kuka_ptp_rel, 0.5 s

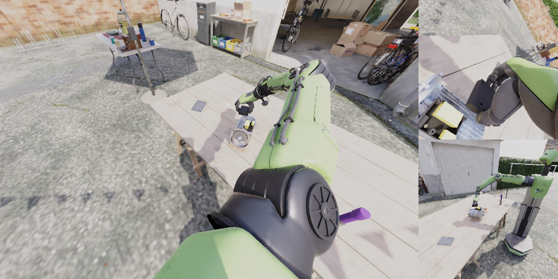R joints -53 101 51 38 79, 392 -697 244, 4 -23 -97, 95 31 -4, 53, tips 15 13 125, 24 80 125, 7 80 125, -10 43 56. Torso joints 779. Base. Head -48 50. Camera 98 -57 770, 43 -48 -76, -74 -67 0

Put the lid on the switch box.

PTP_REL {A1 0.07, A2 -2.65, A3 -3.68, A4 2.56, A5 -0.95}
GRIP(37.9)
SET_thumb({thumb_x 1.1, thumb_y 0.8, thumb_z -0.7})
SET_base({forward -50.3, left -1.2, turn_left 2.71})
